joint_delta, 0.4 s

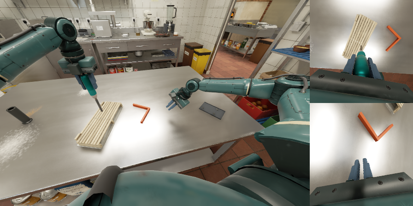R joints 83 65 -101 98 98 -45 92, 509 -278 73, 30 40 -87, 84 31 44, 11. L joints 95 14 -75 58 85 -106 28, 579 103 272, 1 0 -100, -27 -96 0, 35. Torso joints 351. Base. Head -21 42. Camera 108 -30 525, 69 -26 -67, -35 -93 0

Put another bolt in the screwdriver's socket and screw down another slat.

R488587506495455458322500 L493504498508498506503465 T508 B500500500
